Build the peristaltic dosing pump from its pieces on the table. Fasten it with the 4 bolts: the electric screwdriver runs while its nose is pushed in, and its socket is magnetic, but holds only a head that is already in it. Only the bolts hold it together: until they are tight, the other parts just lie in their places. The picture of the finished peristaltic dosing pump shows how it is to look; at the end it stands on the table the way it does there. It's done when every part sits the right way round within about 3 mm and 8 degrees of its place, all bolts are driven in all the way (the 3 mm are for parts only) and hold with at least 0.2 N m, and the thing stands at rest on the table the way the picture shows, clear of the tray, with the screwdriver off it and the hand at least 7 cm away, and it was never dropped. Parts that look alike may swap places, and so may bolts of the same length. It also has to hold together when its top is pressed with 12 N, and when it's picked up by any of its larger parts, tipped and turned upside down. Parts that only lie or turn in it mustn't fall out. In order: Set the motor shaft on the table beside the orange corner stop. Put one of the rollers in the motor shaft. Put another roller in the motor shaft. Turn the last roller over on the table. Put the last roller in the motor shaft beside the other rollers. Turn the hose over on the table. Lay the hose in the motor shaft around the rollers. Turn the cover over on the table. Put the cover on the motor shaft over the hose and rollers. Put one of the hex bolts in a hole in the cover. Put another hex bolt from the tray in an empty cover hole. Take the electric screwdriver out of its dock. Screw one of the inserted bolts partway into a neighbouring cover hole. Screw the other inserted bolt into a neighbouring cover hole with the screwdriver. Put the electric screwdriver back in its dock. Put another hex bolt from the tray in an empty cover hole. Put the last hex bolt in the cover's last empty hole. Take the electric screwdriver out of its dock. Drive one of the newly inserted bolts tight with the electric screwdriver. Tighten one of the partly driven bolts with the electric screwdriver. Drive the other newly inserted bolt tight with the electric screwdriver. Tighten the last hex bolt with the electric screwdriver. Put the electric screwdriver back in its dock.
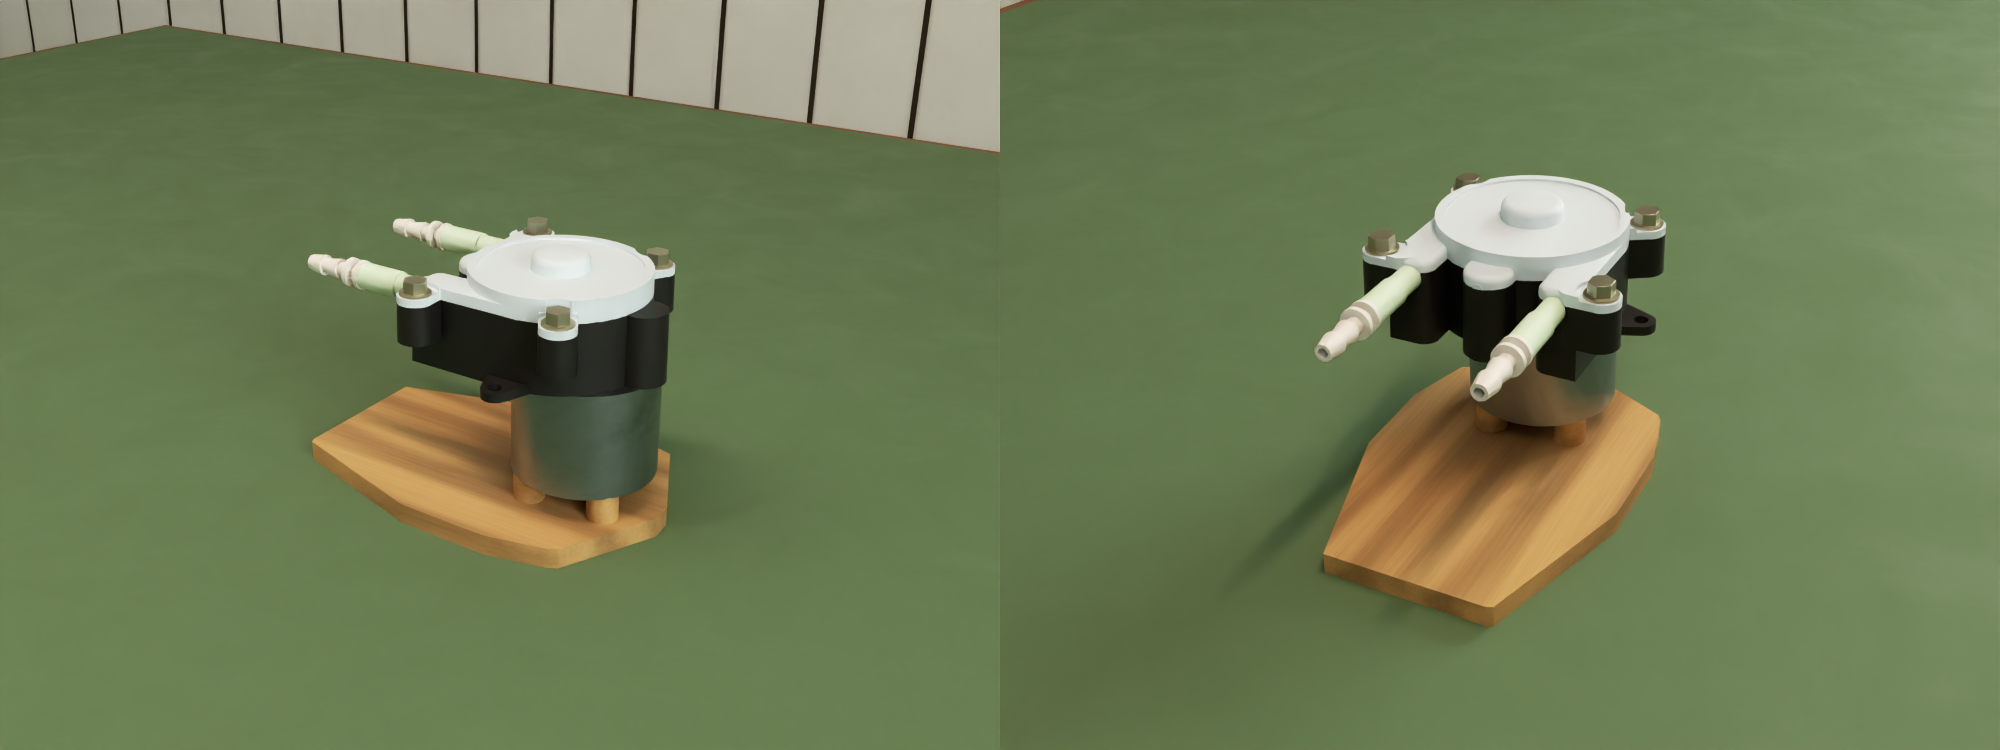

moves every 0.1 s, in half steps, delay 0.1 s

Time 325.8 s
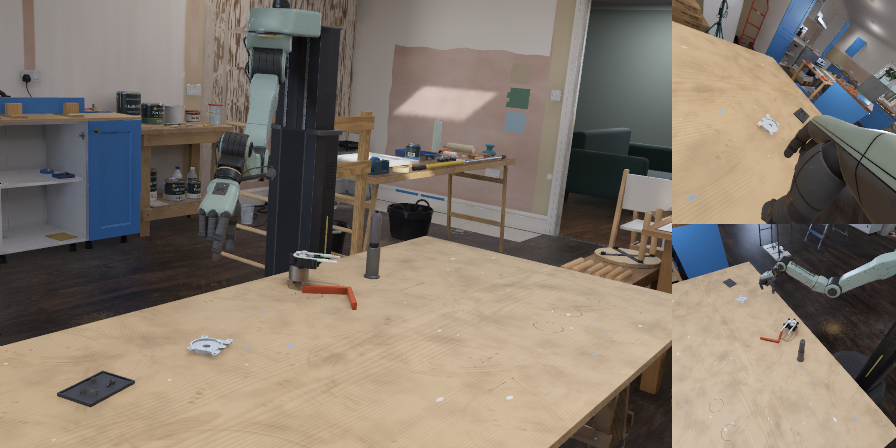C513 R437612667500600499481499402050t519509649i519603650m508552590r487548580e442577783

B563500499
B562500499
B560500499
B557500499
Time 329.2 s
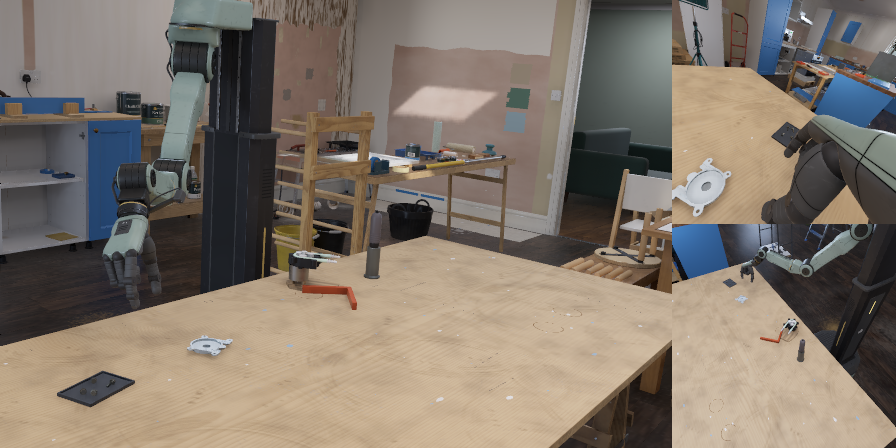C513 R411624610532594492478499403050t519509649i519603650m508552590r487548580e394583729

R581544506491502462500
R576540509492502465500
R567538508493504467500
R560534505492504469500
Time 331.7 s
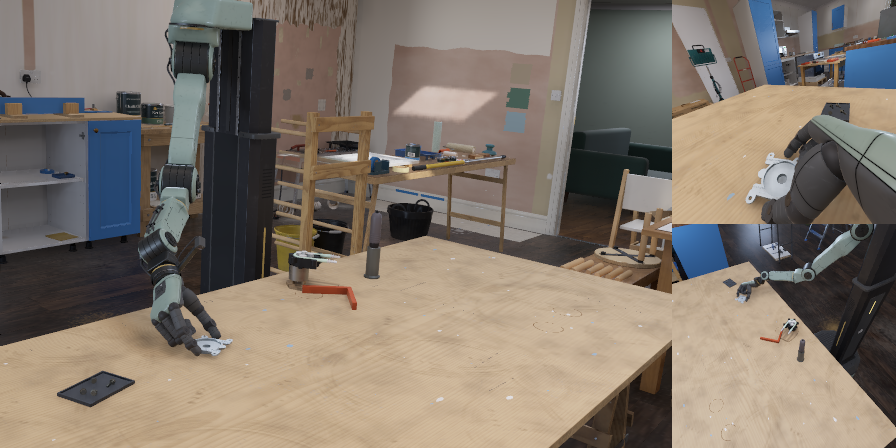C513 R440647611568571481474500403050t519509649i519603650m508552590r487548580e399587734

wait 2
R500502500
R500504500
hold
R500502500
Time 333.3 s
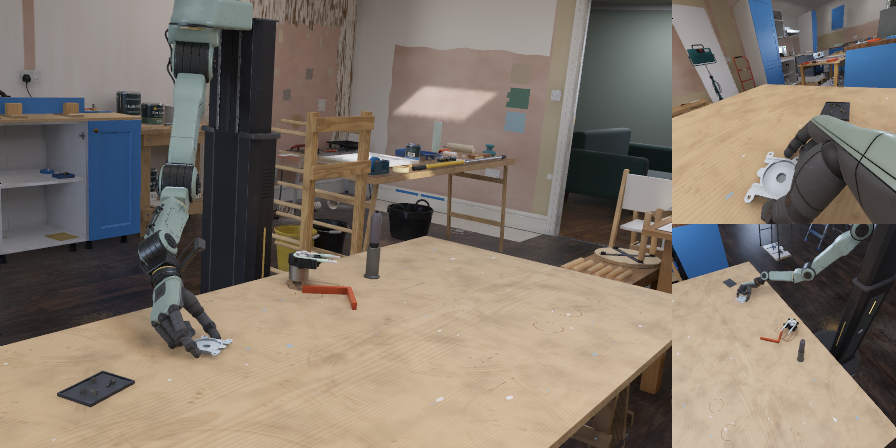C513 R440648611568571481474500403050t520509649i519603650m508552590r487548580e399587733

hold
Rt500504500i500498500
Rt500506500i500496500
hold
Rt500505500i500496500
Rt499504500i500496500
Rt499504500i500496500
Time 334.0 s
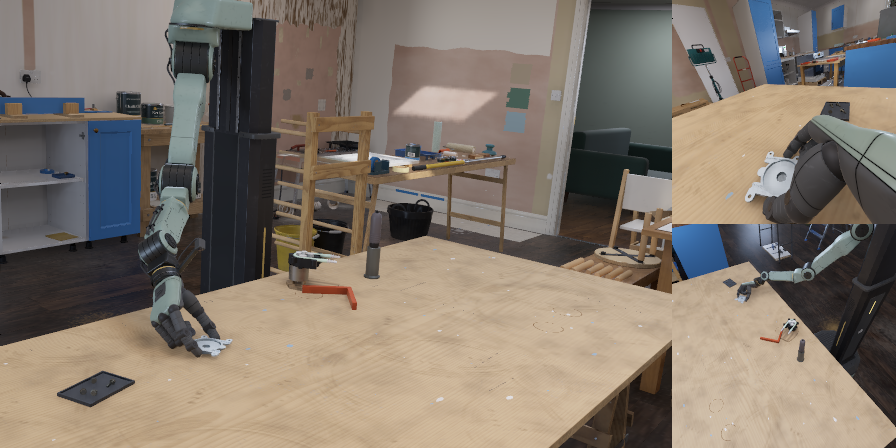C513 R440648611568571481474500403043t520514649i519599650m508552590r487548580e399587733

Rt499500500i500499500
Rt500504500i501496500m500500498r500500498
Rt500506500i501494500m500499496r500500496
Rt500507499
Ri500494499m500500496r500500496
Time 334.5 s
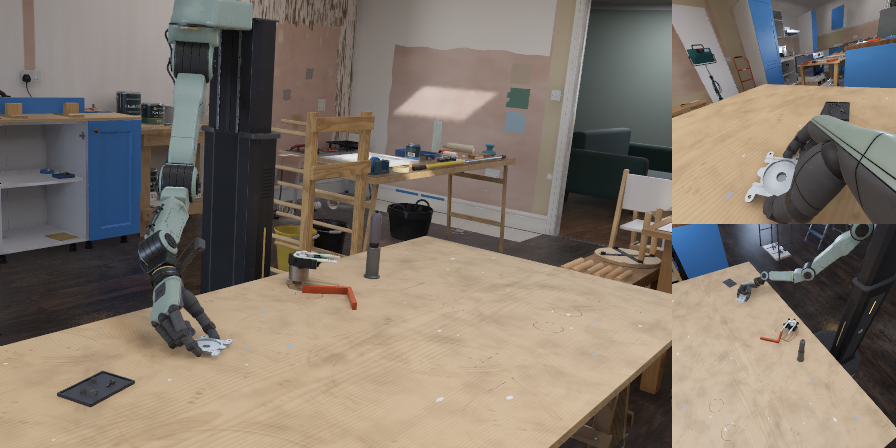C513 R440648611568571481474500403041t520514649i520597650m508552588r487548578e399587733

Rt500507499m500500496r500500497
Rm500500496r500500497
Ri501494500m500500496r500501497
Rm500500497r500501497
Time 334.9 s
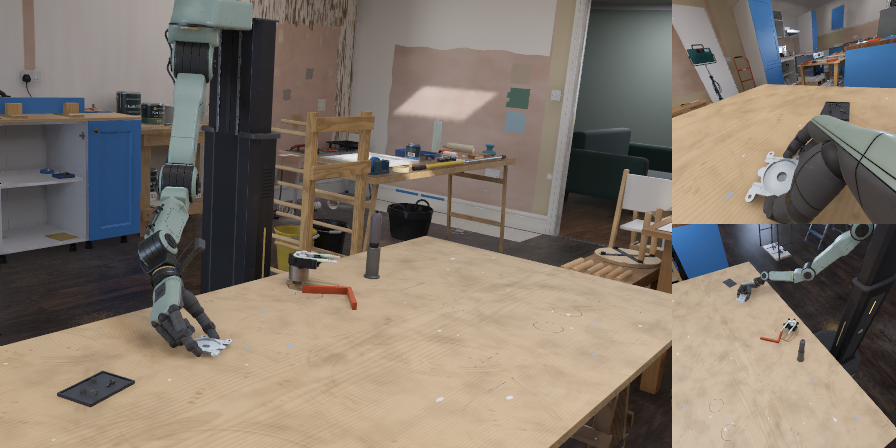C513 R440648611568571481474500403040t520515648i519597650m508552583r487548574e399587733

Rm500501497r500501497
R499488502r500501498
R499468502m500501498r500501498
R499452502499494504500m500501499r500501499
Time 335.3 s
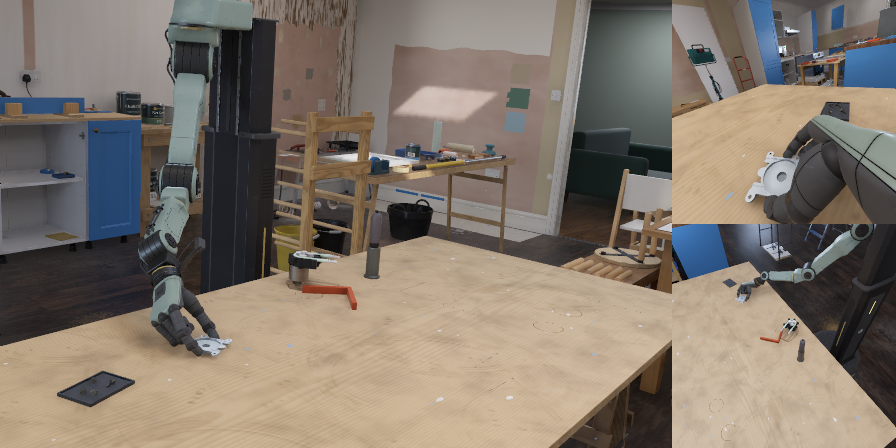C513 R439647611568571481474500403041t520515648i520597650m508553579r487550570e399587734

R497448501498484512500
R497460501495476519500
R498476499494472521500
R497490501495472524500
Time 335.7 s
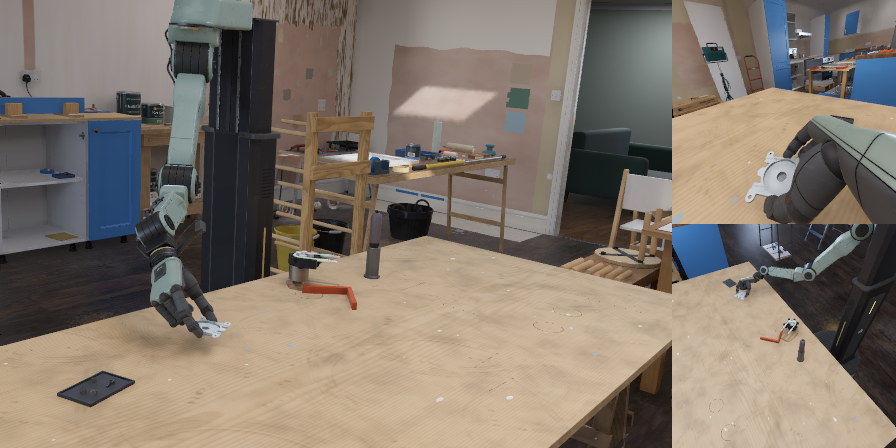C513 R439637612563576486484495401041t520515648i520597650m508553578r487551569e399587734

R499492504495472524500t501506500
R499492504495472524500
R499490504495472524500
R499492504495472524500
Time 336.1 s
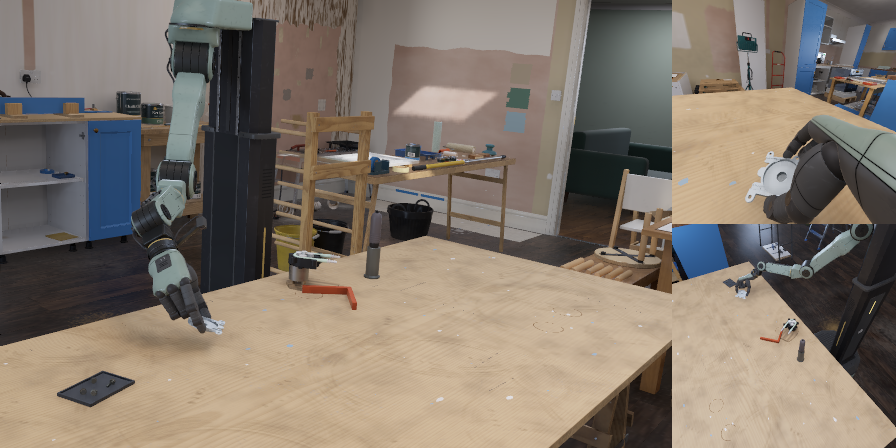C513 R438636612550586495507491401041t520515649i520597650m508553578r487551569e398583729

R499492504494472523500
R499492504495472524500
R500492504495472524500
R500492504495472524500
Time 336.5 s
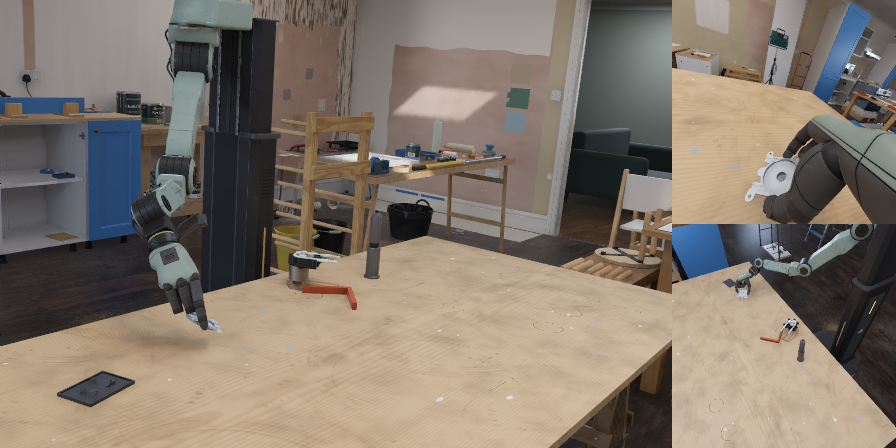C513 R437634613534594500530490405041t520515649i520597650m508553578r487551569e399579725

R499494504495474524500
R500494504495474524500
R500494506495472524500
R500494506493474525500
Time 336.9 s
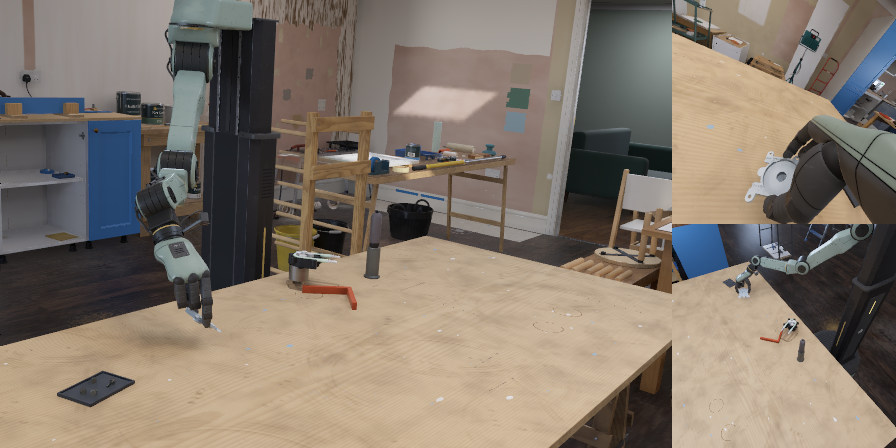C513 R436633614516599502550494414041t520515649i520597650m508553578r487551569e401576722

R504496508488480527500
R506498507485486529500
R505502508481492529500
R504504506478496530500
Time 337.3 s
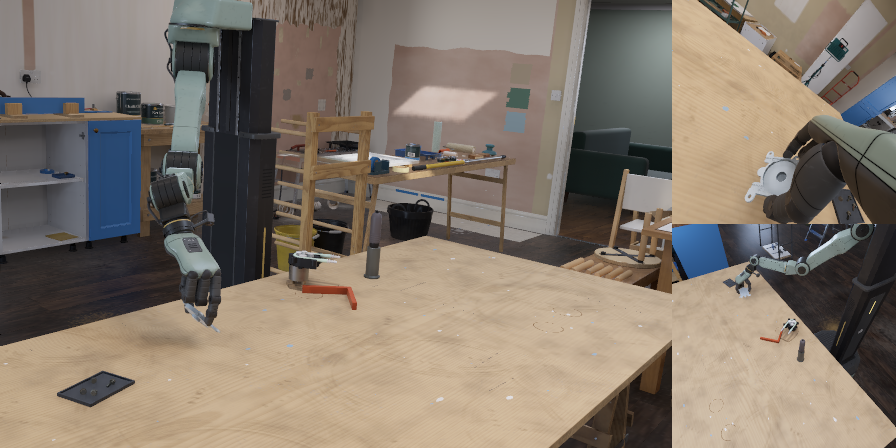C513 R436632615495600494564499423041t520515649i520597650m508553578r487551569e404577723

R504508506476498530500
R505506504475500527500
R506508507477500528500
R504508506476500530500
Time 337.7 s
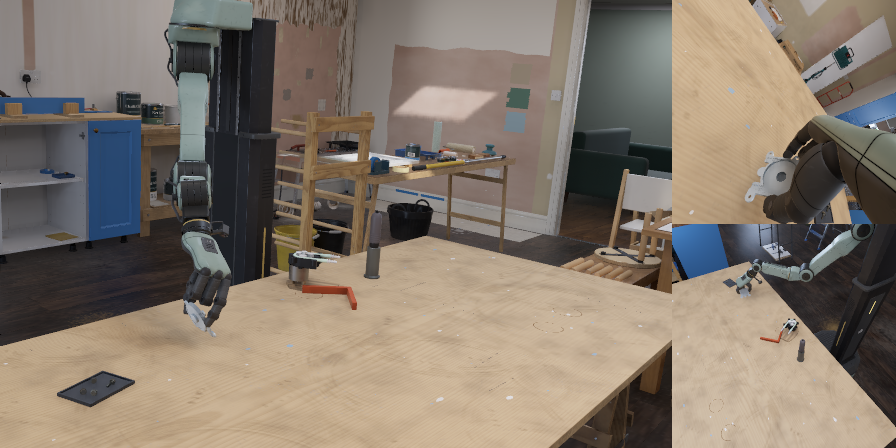C513 R436633616474594477566499424041t520515649i520597650m508553578r487551569e409585732

R505510504474500529500t501507500
R507510505474500529500
R507510505474500529500
R505510504474500529500
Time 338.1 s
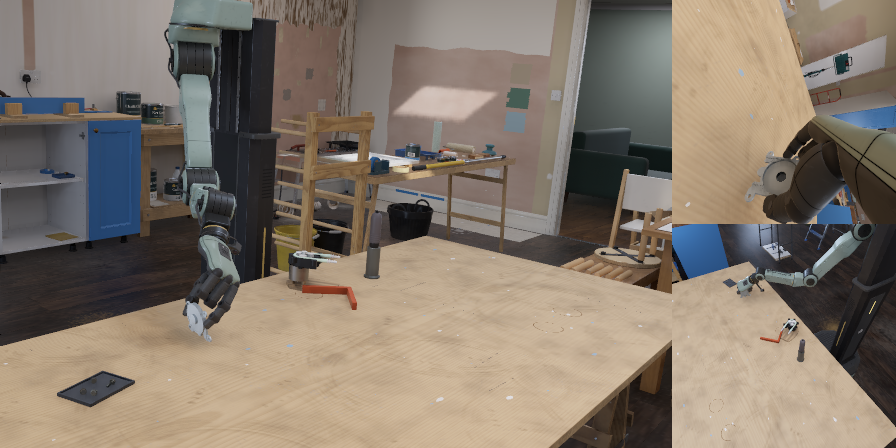C513 R436634616455580460566499425041t521515649i520597650m508553578r487551569e413590740

R504512506477500528500
R505510504477500528500
R505512504475500527500
R505510504477500528500
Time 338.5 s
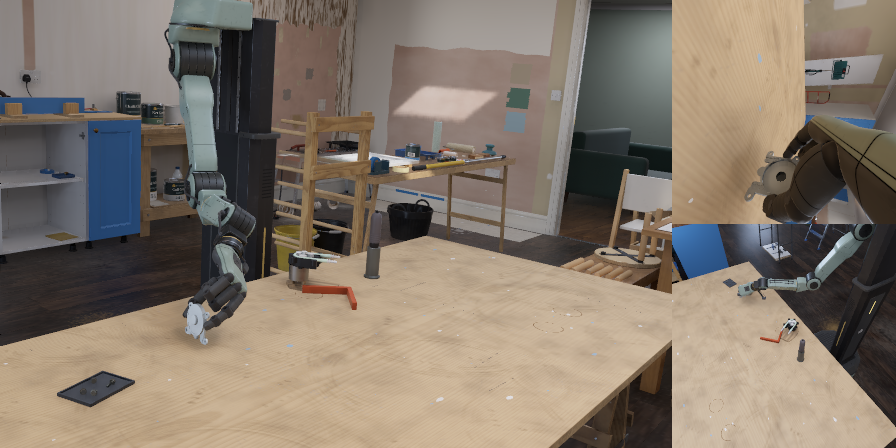C513 R437636616440561447566499425041t521515649i520597650m508553578r487551569e416593746

R503510503478500526500t499506500
R501512503481500523500
R502518501488500515500
R500518500493500508500
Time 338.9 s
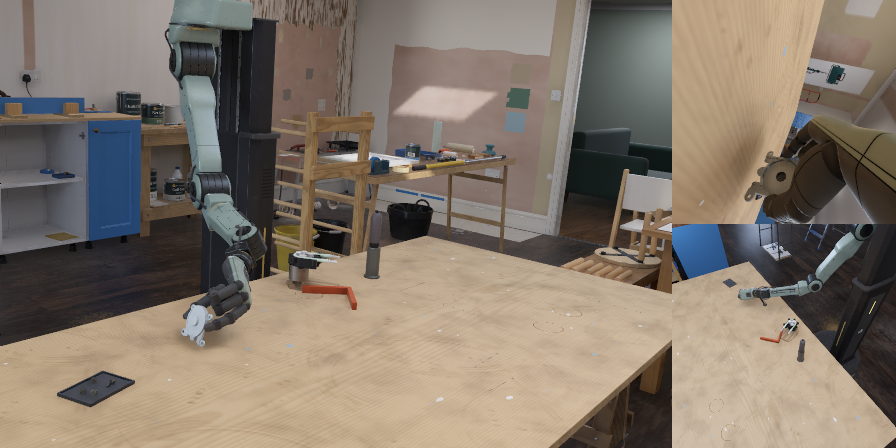C513 R438637617431539439566499425041t520515649i520597650m508553578r487551569e419594748

R500510500
Rt501507499
hold
hold
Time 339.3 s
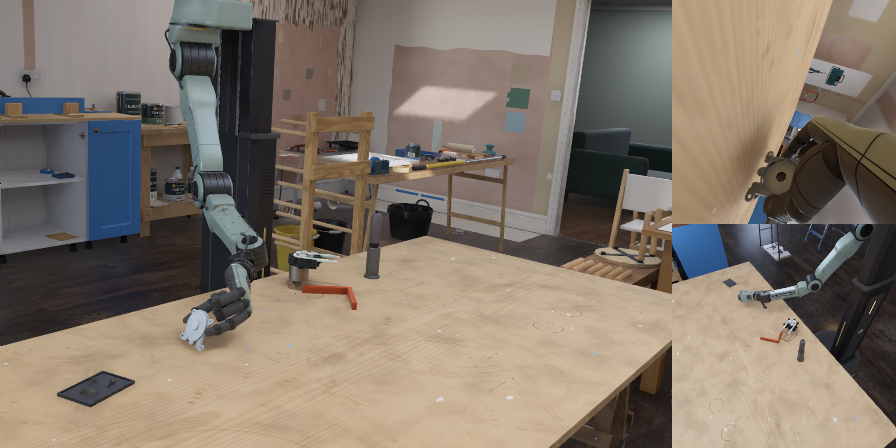C513 R438640617430535438566499425041t520515649i520597650m508553578r487551569e420593747

hold
R500502500t500506500
R500504500
R500504500
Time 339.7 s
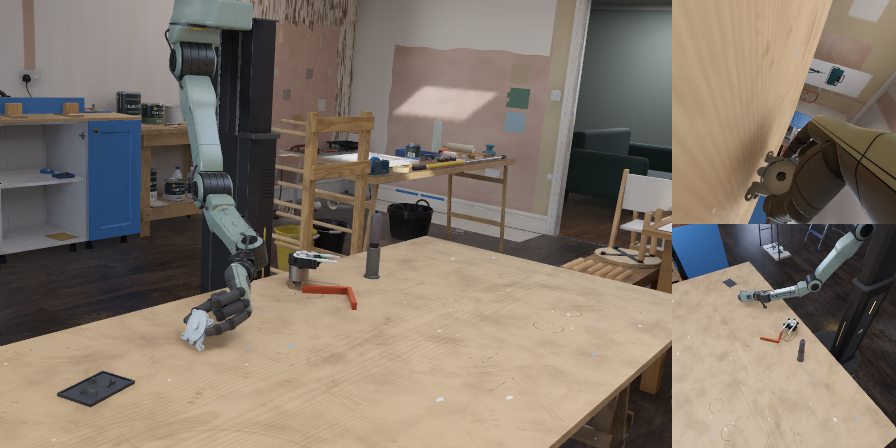C513 R438640617430535438566499425041t521516649i520597650m508553578r487551569e420593747

hold
R499502502
R499502502
R500504500
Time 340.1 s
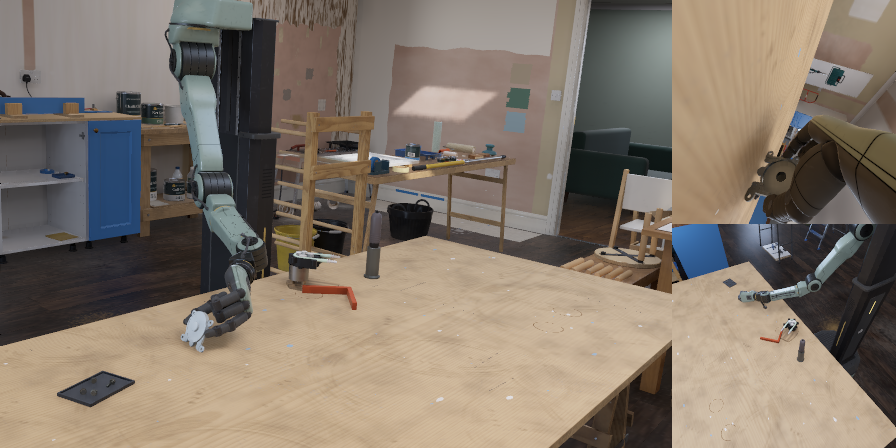C513 R438641617430535438566499425041t520515649i520597650m508553578r487551569e420593747

R500504500
hold
R497504501
R498504499
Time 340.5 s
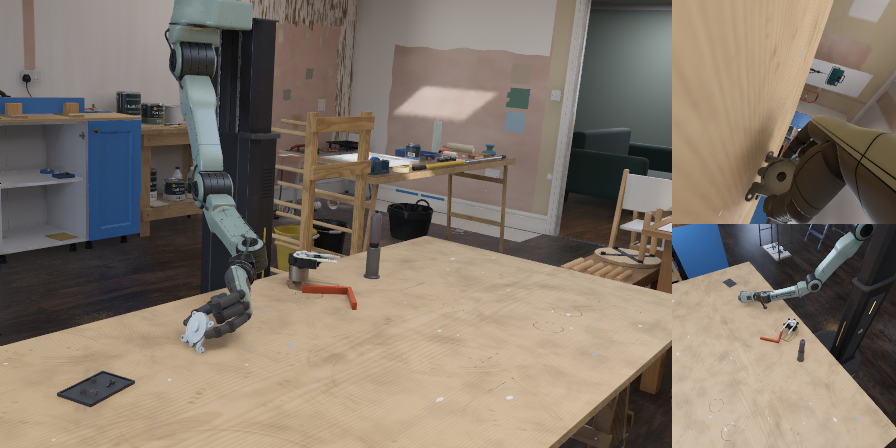C513 R438641617430535438566499425041t520515649i520597650m508553578r487551569e420593747

R500500500
hold
hold
hold
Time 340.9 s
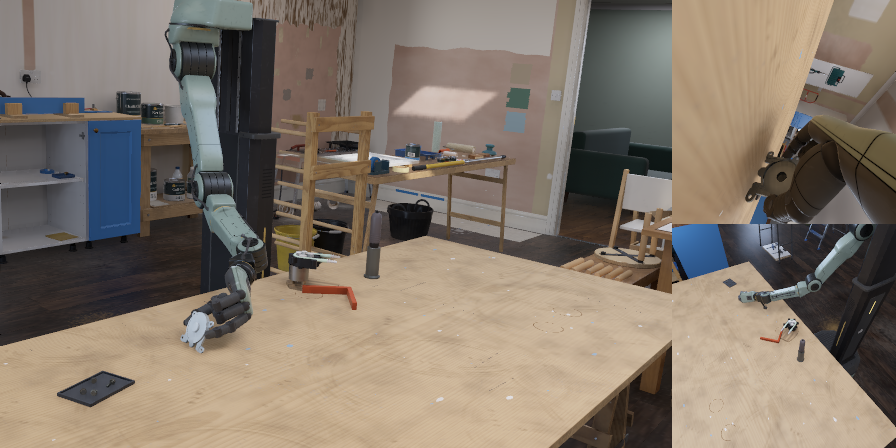C513 R438641617430535438566499425041t520516649i519597650m508553578r487551569e420593747

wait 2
R498500499i500494500
Rt500503500i500497500
Rt500499500i501500500
Ri500501500
Rt500499500i500501500
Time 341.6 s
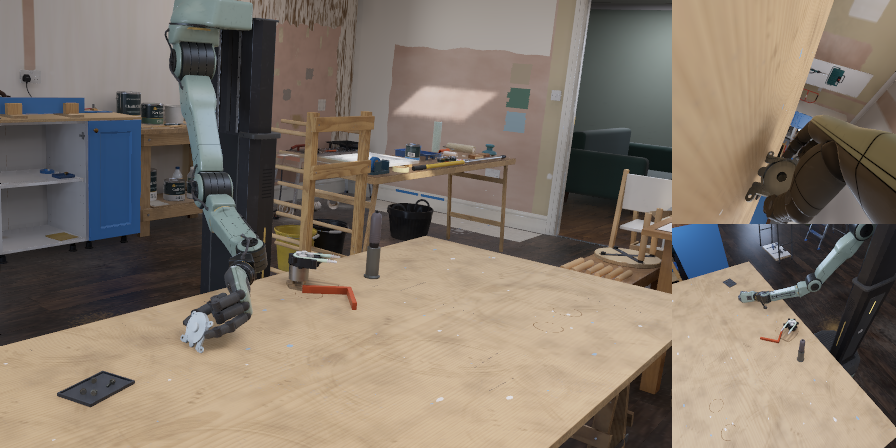C513 R438641617430535438566499425042t520515649i519598650m508553578r487551569e420593747

Rt500499500i500501500
Rt500498500i500502500
hold
Ri500501500m500500502r500499502
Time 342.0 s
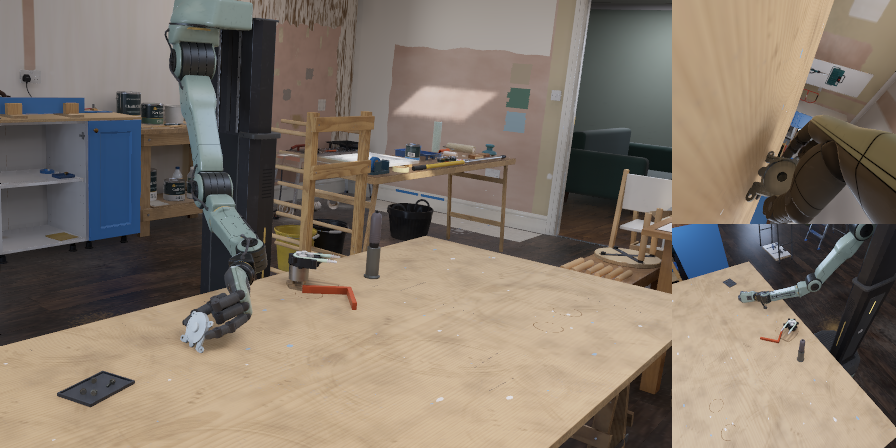C513 R438641617430535438566499425044t520514649i519600650m508553578r487551569e420593747

Rm500499504r500499504
Rm500499507r500499506
Rm500500507r500499507
R502502501501500498500m500500506r500499506
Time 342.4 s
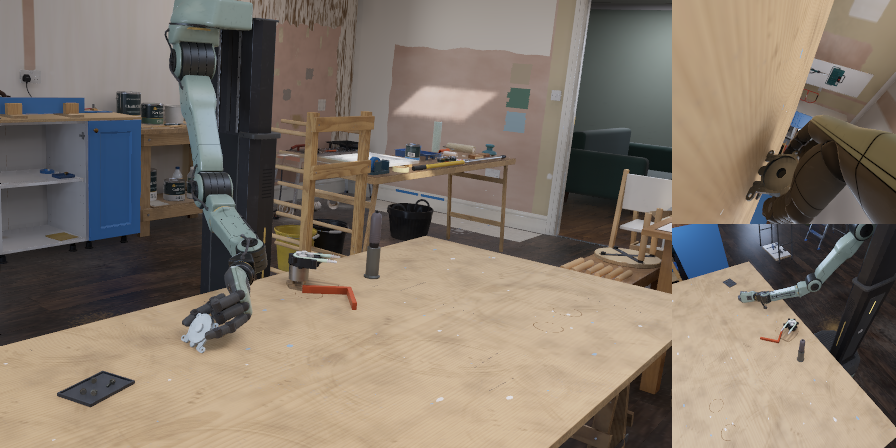C513 R438641617430535438566499425045t520512649i519601650m508552582r487549573e420593747

R505508504505500493500
R510516508509498488500
R511520510511498487500
R511518510511500487500t500499500i500501500
